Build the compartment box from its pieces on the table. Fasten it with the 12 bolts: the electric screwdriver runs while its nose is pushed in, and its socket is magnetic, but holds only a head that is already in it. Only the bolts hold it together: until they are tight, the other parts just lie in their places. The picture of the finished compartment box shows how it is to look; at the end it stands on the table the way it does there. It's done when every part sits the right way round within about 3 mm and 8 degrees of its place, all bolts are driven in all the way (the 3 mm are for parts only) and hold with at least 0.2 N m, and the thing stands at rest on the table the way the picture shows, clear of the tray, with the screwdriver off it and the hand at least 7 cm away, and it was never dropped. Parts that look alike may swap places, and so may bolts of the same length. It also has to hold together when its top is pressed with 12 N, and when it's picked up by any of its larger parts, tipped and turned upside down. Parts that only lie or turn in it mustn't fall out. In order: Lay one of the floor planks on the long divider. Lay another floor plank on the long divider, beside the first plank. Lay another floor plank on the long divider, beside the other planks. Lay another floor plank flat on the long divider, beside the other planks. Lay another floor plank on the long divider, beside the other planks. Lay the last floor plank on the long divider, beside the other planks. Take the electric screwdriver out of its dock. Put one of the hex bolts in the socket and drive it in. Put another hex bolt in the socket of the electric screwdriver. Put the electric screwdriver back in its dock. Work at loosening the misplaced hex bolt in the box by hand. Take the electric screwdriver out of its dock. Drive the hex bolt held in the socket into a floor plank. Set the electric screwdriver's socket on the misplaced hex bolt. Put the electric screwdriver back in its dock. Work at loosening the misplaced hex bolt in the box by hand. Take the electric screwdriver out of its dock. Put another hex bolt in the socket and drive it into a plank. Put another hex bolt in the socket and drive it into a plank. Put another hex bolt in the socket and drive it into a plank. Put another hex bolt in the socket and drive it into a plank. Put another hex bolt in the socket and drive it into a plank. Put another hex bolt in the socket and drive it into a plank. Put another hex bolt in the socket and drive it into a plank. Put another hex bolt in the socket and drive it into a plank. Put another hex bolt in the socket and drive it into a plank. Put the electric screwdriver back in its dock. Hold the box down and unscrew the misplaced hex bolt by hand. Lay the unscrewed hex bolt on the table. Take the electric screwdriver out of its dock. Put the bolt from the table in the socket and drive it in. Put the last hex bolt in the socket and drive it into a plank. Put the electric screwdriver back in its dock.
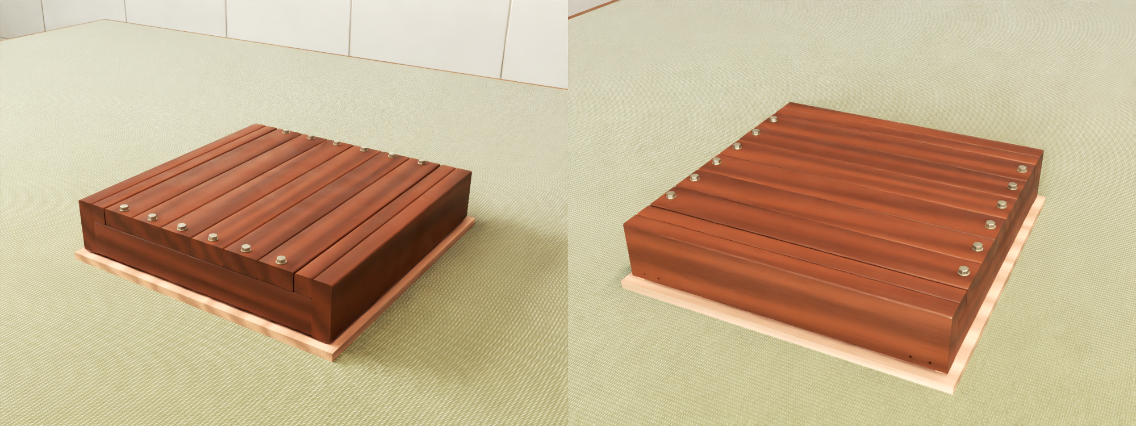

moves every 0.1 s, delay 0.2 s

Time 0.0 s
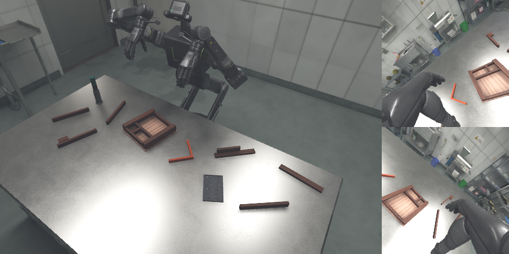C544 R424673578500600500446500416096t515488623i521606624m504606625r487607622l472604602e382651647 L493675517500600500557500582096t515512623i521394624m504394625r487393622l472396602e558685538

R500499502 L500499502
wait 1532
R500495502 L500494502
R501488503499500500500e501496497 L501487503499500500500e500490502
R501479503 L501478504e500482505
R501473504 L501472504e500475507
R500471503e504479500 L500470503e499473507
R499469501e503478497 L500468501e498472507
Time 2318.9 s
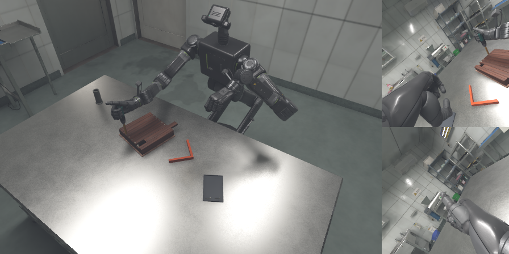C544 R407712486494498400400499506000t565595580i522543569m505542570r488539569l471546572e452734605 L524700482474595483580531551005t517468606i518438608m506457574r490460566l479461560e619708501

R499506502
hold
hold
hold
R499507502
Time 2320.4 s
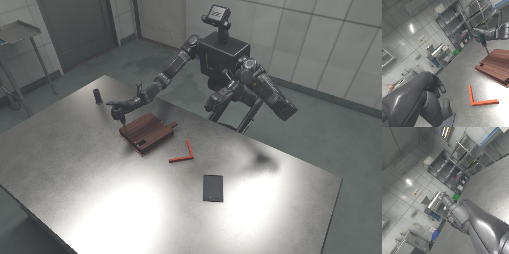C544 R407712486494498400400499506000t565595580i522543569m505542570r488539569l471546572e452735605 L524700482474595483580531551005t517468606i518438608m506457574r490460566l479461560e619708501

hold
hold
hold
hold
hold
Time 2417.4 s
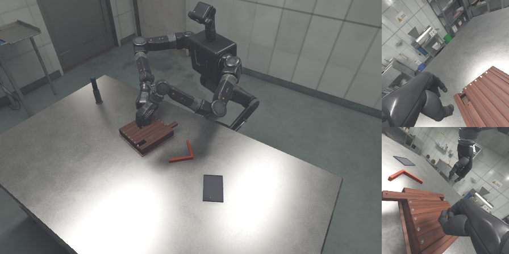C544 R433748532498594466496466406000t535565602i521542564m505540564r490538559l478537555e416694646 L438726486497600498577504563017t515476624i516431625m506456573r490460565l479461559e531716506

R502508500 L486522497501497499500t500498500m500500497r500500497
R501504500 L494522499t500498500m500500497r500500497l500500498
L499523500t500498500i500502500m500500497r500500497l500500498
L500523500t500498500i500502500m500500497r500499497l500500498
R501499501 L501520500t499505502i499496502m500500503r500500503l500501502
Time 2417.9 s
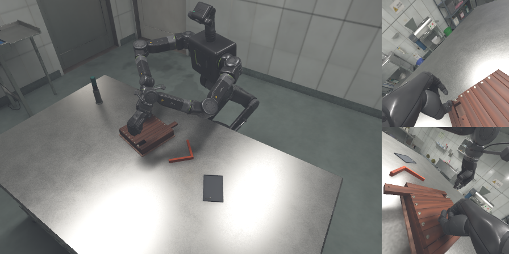C544 R433753532498594466496466406000t535565602i521542564m505540564r490538559l478537555e416699646 L429738484500600500574499567006t516468623i516438624m507456568r490460560l479460555e520717511

L500515500l500501503
L501510501t499504501i499496501
L501506501m500500502r500500502l500500502
Lm500500502r500500502
Lm500500502r500500502l500500502
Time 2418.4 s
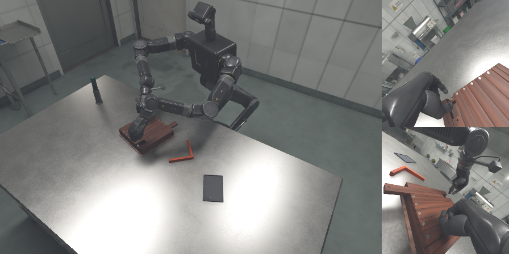C544 R433753532498594466496466406000t535565602i521542564m505540564r490538559l478537555e416699646 L429747483500600500574500567012t515472625i515434626m507456570r490460563l479461557e522721512

Lm500500502r500500502
Lm500500502r500500502l500500502
hold
R501500501
R501503501
R501506501
R500506501 L500499501
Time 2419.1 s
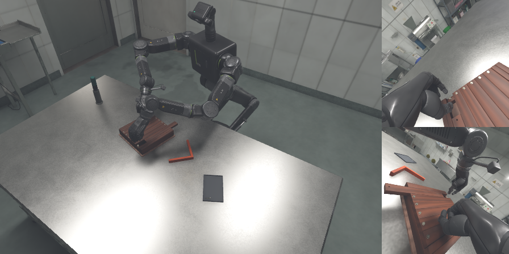C544 R433754532498594466496466406000t535565602i521542564m505540564r490538559l478537555e416699646 L429747483500600500574500567012t515472624i515434626m507457574r490460566l478461560e522722512

R500506501
R500506501
R501506501
R501506501
R501506501
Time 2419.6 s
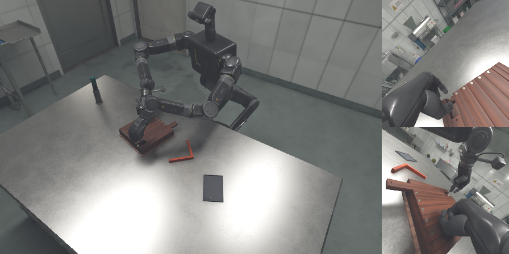C544 R433757532498594466496466406000t535565602i521542564m505540564r490538559l478537555e416702646 L429747483500600500574500567012t515472624i515434626m507457574r490460566l478461560e522722512

R500507501
R500509501
R500511501
R500512500t500497503
R500513500
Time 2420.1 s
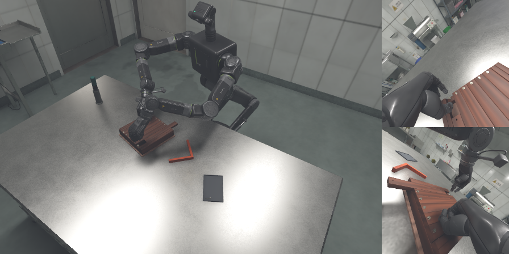C544 R433759532499594465496465406000t535568599i521542564m505540564r490538559l478537555e416704646 L429747484500600500574500567012t515472624i515434626m507457574r490460566l478461560e522722512

R500514500t499496504
R501515500
Rt499495505
Rt498494506
Rt498493506
Rt498493507
Rt498492507
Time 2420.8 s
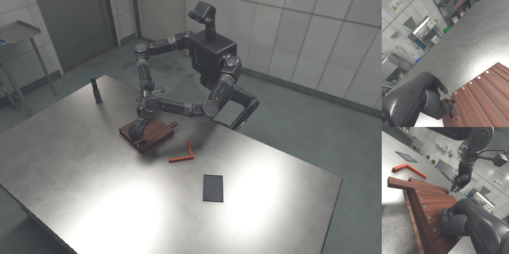C544 R433759532500593464496464407000t535569598i521543563m505540564r490538559l478537555e417705646 L429747484500600500574500567012t515472624i515434626m507457574r490460566l478461560e521722513

R500515500e509551508
Rt498491508
hold
hold
Rt498490508
hold
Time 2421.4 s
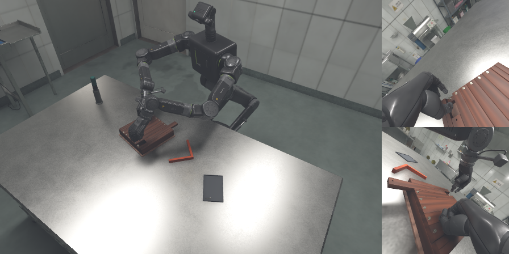C544 R433759532500593464496464407000t534568599i521543563m505540564r490538559l478537555e418715648 L429747484500600500574500567012t515472624i515434626m507457574r490460566l478461560e522722512

Rt498489509
hold
hold
Rt498489510
Rt498488510
hold
Rt497487510
hold
hold
Rt498486510
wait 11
Rt498486509
hold
hold
R499516503t498487509
Rt498486510
Rt498487510
hold
hold
hold
hold
hold
Rt498488510
hold
Rt498488509
hold
hold
hold
Rt498489509
hold
Lt500498500i500503500
L499504496
L499508492t501494498i501507498m500500499r500500498l501500498
L499511492t500492498i501508498m500500497r500500497l501500497e500499500
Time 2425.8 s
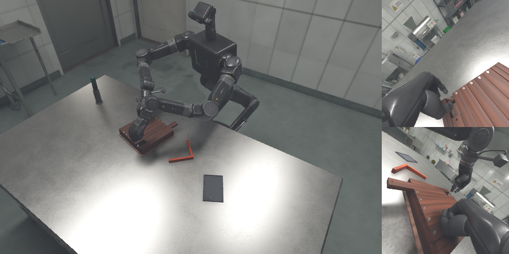C544 R434759532500593464496464407000t534567599i521542563m505540564r490538559l478537555e418715648 L429747484500600500574500567012t515472624i515434626m507457574r490460566l478461560e521722512

Rt498489508 L499511494r500500497
L499509496m500500497r500500497l501500497
R499517503 L499507499t500498500m500500497r500500497
L499503500i500501500m500500497r500500497l500500498
Rt498490509 Lt500498500i500502500m500500497r500500497l500500498
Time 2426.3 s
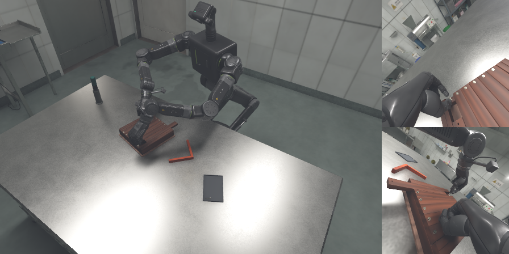C544 R434759532500593464496464407000t534567599i521542563m505540564r490538559l478537555e418715648 L428752480500600500574500567000t515464623i516443624m507457570r490460563l479461557e521722513

Lm500500497r500499498l500499498
Lt500505502i499495502m499500503r500500503l500500503
hold
hold
Lm500500502r500500502l500500502
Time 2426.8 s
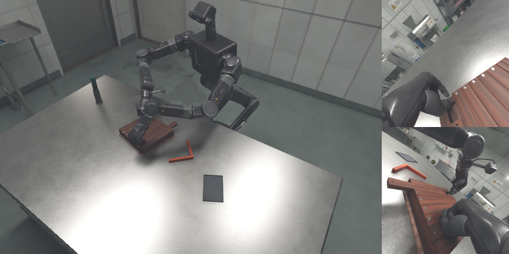C544 R434759532500593464496464407000t534567599i521542563m505540564r490538559l478537555e418715648 L428753480500600500574500567000t515463623i516444624m507457567r491460560l479460554e521723513

Rt498490508 Lm500500502r500500502l500500502
Lm500500502r500500502
Lm500500502r500500502l500500501
Lm500500502l500500501
hold
hold
Rt499490508
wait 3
L501502499
L501503499
L501504499
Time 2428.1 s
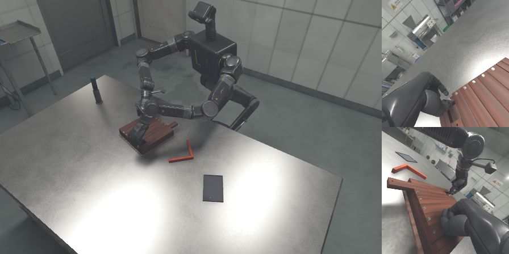C544 R434759532500593464496464407000t534567599i521542563m505540564r490538559l478537555e418715648 L428753480500600500574500567004t515467625i515440626m506457574r491460566l479461560e521723513

L500503499
Rt498490508 L500504499
hold
L500501500
hold
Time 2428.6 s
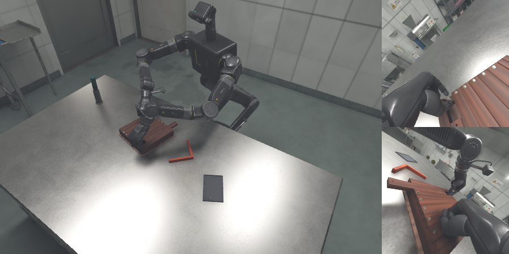C544 R434759532500593464496464407000t534567598i521542563m505540564r490538559l478537555e418715648 L428755480500600500574500568004t515467625i515440626m506457574r491460566l479461560e522723513

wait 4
Rt498490509
hold
hold
hold
Lt500494500i501506500
hold
Lt500494500i501507500
Lt500497499i500504499
Lt501493497i501506497m500500499r500500499l500500499
Lt501491497i501507497m500500497r500500497l501500497
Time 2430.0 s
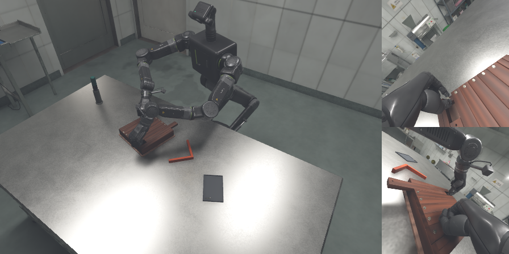C544 R434759532500593464496464407000t534568599i521542563m505540564r490538559l478537555e418715648 L428755480500600500574500567000t515464625i516445626m506457574r491460566l479461560e522724513

Li501507497
Li501507498m500500497r500500497l501500497
Lm500500497r500500497
Lm500500497l500500498
Lm500500497r499500497l500500498
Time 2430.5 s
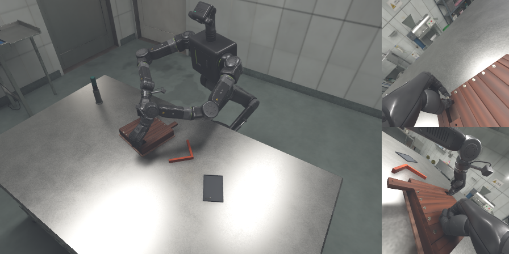C544 R434759532500593464496464407000t534568599i521542563m505540564r490538559l478537555e418715648 L428756480500600500574500567000t515463625i516446625m506457571r491460563l479461557e522724513

Rt497490508 Lm500500497l500499498
Lm500500497r500499498
Lm500499498l500499499
Lr500499499l500499499
Lm500499499r499499499l500499499
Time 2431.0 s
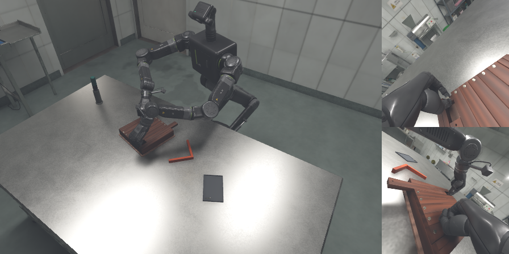C544 R434759532500593464496464407000t534568598i521542563m505540564r490538559l478537555e418715648 L428755479500600500574500567000t515463625i516447625m506457566r490460559l479460554e522724513

hold
Lr500499499
Lt501491497r500499499
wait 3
Rt498490509
Lt501494498i501506498m500500501r500500501l500500501
Lt500502500i501498500m500500502r500500502
Rt498490508 Lt499505500i500495500m500500503r500501502l500501502
L500499500500500499500t497503500i503496500r500501502
Lt494500500i506499500m500500502r500500502l501500502
Lt492496500i508503500m500500502r500500502l501500502
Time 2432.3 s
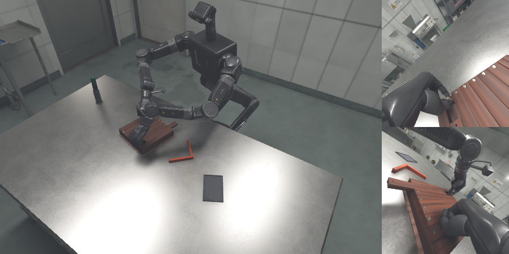C544 R434759532500593464496464407000t534568599i521542563m505540564r490538559l478537555e418715648 L428755479500600500574500567001t515466625i517444625m506455566r490459559l478459553e522724513

Lt493495500i506505500
Lt498494500i502505500m500500502r500500501
Lt502493499i497507499r500500501l500500501
Lt505491498i495509497
Lt507494499i496506498r500500501
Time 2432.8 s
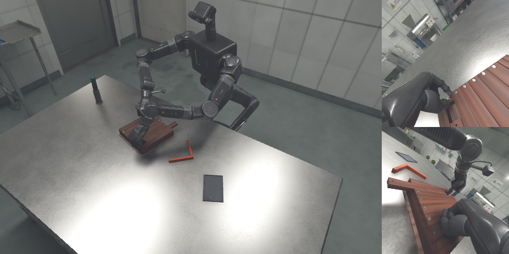C544 R434759532500593464496464407000t534568598i521542563m505540564r490538559l478537555e418715648 L428755480501600500574499567000t508464625i526446626m506455569r490459561l479460556e521723513

hold
Lm500500501
Lt506495499i498506498l500500501
Lt507495498
Li498507497
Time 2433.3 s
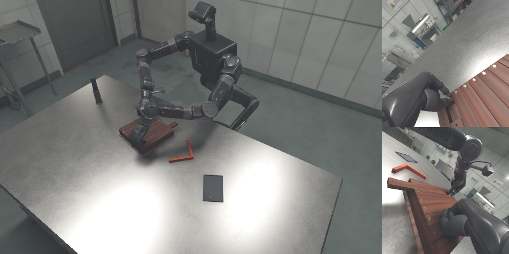C544 R434759532500593464496464407000t534568598i521542563m505540564r490538559l478537555e418715648 L429755479501600500574499568000t510460625i521448626m506455571r490459563l479460557e521723513

Lt507494498i498507497
Lt507494498
Lr500500501
Lt503502500i499499500
Lt502505500i499496500
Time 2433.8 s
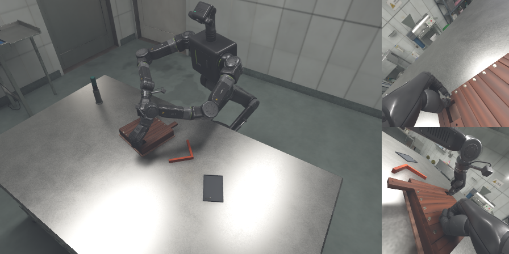C544 R434759532500593464496464407000t534568598i521542563m505540564r490538559l478537555e418715648 L429756479501600500574499568000t513461625i518447626m506455571r490459563l478460558e522723513

Lt502506500i499495500
Lt500503500i501496500
Lt496501500i505499500
Lt492498500i508502500
Lt491495500i508505500
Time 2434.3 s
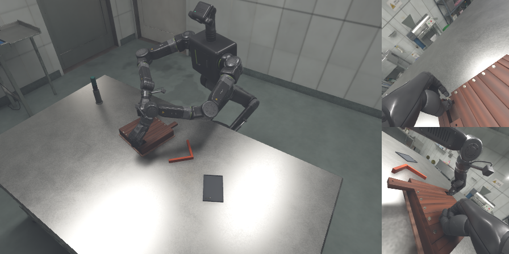C544 R434759532500593464496464407000t534568598i521542563m505540564r490538559l478537555e418715648 L428755480501600500574500567003t515467625i516443626m506455571r490459564l478460558e521723513

Lt495494500i504505500
Lt500493500i499506499
Lt504491499i496509498
Lt506491498i496509497
Lt507495498i497505498
